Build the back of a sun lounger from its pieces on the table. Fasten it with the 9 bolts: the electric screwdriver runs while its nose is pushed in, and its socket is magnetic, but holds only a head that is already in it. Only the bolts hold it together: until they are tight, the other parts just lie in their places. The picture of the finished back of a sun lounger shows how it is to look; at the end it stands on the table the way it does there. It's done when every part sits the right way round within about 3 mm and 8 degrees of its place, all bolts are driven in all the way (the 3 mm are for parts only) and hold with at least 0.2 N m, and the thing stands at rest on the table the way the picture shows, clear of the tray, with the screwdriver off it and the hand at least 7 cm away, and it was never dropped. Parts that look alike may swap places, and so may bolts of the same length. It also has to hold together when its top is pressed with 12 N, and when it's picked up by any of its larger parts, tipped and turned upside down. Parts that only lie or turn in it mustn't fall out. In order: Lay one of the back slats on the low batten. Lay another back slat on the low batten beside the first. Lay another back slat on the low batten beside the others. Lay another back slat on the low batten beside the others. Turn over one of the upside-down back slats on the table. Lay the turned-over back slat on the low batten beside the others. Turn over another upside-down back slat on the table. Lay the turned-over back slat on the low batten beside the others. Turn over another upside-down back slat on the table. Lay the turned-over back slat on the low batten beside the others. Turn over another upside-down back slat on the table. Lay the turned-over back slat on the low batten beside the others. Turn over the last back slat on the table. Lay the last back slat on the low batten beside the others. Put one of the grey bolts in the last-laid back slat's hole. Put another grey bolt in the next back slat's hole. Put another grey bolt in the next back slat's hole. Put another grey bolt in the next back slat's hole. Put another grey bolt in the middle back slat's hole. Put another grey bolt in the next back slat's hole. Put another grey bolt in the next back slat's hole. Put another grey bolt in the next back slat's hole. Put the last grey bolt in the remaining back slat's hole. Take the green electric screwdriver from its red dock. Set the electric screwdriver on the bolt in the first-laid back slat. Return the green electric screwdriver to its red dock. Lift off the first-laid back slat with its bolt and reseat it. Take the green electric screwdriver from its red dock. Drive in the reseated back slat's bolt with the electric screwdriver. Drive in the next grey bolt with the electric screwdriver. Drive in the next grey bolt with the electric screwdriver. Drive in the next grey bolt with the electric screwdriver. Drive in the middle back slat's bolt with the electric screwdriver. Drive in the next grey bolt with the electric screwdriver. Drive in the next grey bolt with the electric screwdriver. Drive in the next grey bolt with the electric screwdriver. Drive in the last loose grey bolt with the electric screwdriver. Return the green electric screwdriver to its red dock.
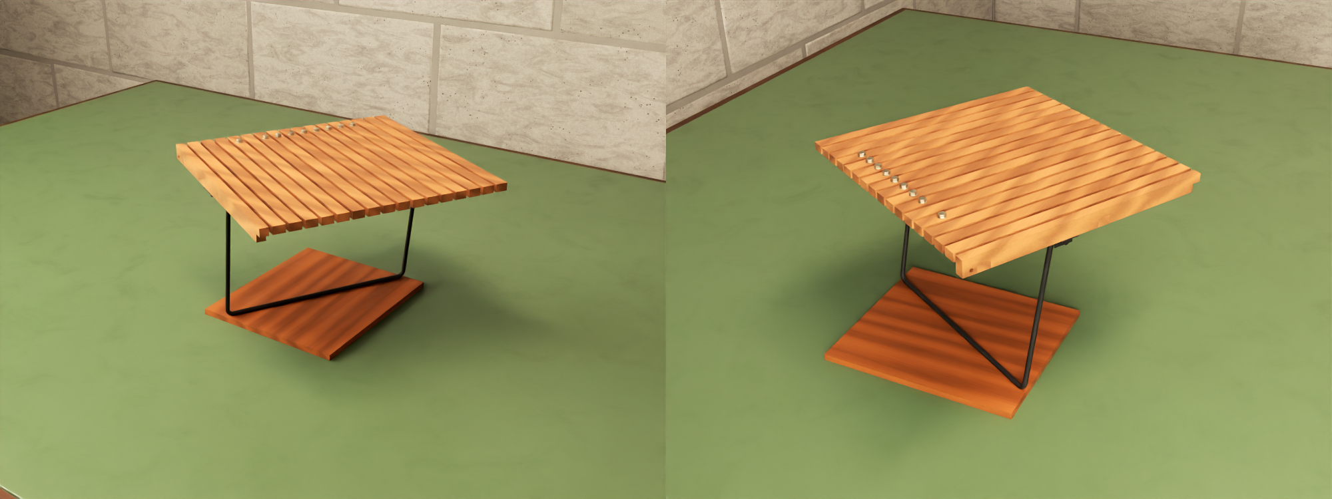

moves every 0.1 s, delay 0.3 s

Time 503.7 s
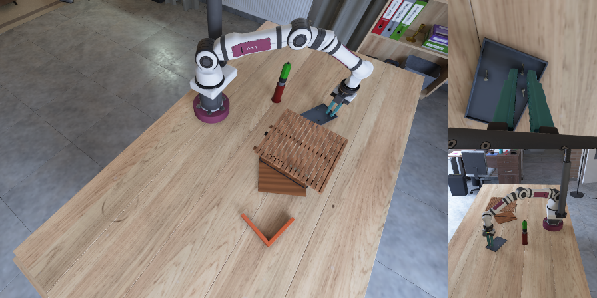C560 R624678400505600505570500428013

R499496498515500485500
R499497499515500485500
R499497499515500485500
R499496498515500485500
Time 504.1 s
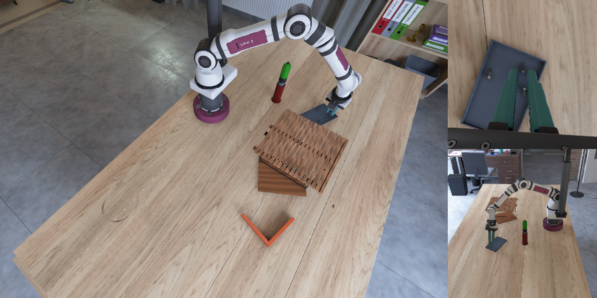C560 R623676400529591529571501429013

R500497498512500489500
R501499499507500493500
hold
R500499500
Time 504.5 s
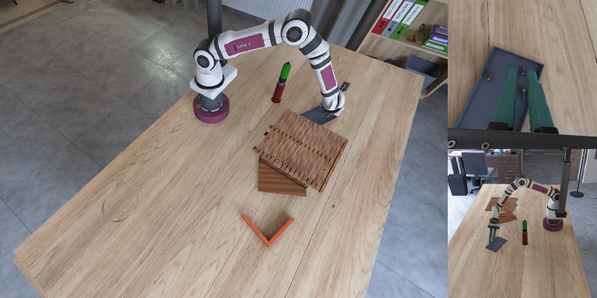C560 R623674399548574548571500429013

hold
hold
hold
hold
